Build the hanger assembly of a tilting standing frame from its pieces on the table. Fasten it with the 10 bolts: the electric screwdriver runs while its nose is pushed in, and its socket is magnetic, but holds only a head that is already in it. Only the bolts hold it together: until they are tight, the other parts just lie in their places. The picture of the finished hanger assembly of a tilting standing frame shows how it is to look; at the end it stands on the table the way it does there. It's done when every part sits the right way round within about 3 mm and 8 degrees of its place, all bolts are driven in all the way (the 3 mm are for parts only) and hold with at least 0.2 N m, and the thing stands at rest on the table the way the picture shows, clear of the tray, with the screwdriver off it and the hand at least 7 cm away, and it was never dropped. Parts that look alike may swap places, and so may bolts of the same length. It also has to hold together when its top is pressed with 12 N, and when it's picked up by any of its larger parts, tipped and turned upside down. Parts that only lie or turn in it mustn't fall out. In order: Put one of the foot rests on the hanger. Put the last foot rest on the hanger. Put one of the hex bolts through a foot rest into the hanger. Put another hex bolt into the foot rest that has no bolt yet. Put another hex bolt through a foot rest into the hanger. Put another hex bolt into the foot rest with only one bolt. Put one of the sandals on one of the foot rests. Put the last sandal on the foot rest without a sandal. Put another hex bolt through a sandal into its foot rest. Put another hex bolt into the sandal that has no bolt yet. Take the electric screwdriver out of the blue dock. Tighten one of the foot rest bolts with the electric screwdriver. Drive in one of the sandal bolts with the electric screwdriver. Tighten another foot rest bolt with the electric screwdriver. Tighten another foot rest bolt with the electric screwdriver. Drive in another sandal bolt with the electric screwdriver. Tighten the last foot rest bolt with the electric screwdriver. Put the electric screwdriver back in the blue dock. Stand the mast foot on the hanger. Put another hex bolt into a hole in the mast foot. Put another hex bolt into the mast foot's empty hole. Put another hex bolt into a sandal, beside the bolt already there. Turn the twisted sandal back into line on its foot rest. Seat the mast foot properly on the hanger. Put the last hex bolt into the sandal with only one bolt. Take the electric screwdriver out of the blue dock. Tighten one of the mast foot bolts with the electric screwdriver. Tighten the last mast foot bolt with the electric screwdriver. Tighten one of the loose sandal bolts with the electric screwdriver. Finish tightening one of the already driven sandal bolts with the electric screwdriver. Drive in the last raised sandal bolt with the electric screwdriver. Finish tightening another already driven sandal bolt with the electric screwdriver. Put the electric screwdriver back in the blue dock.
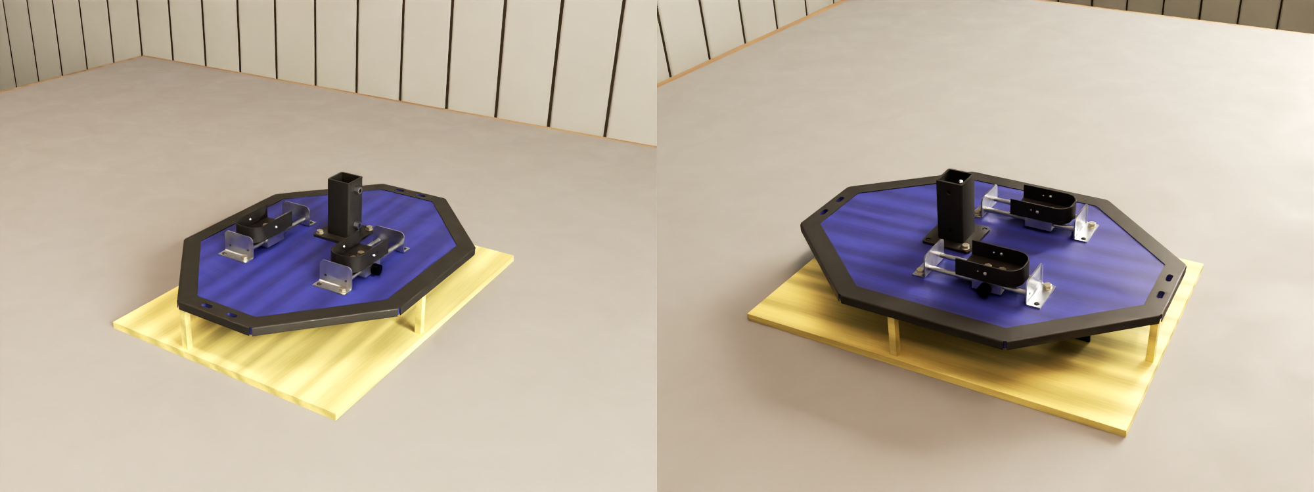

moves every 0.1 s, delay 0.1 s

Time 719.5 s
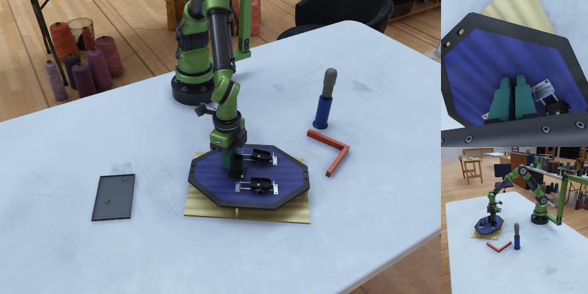C543 R502680425505600497550500587010e489575487

hold
hold
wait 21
R500500500
R500496500
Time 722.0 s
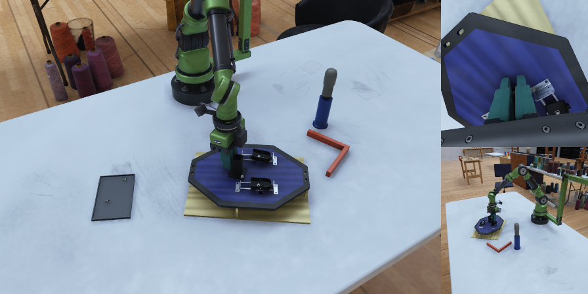C543 R502680425505600497550500587010e489575487

R500491500
R500483500
R498478500500501500500
R489478497499506499500
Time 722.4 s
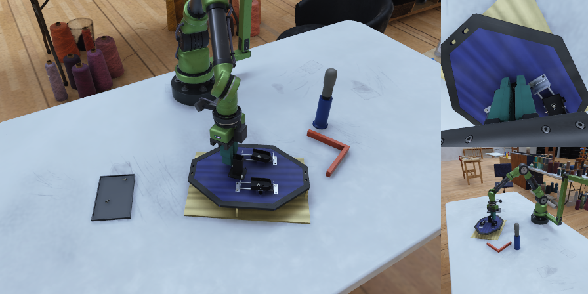C543 R502675425505600498550500587010e489574489

R479482494499512498500
R466491490499519498500
R457498486498525497503
R453502484497527497500
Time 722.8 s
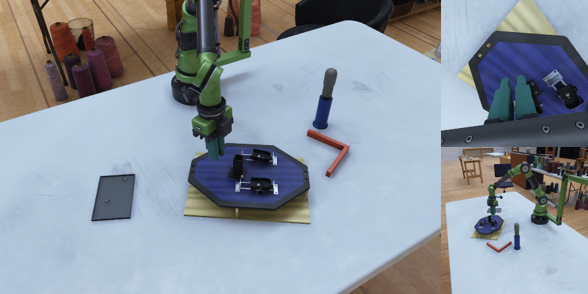C543 R491669422507600495567500574010e485572492

R453503484496528498500
R454505485496527498500
R454507486496527498500
R454508486496527499500
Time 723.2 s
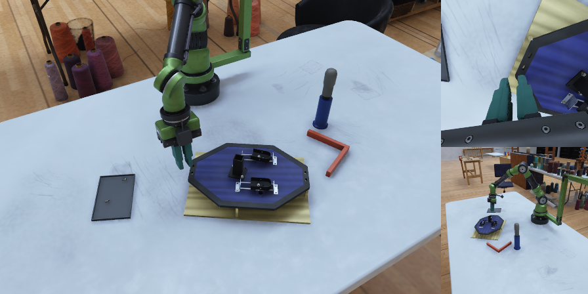C543 R471671415507599487591499541013e480573489

R454509486496527499500
R453511487496527500500
R452513487496528500500
R452515486496527501500e495517479
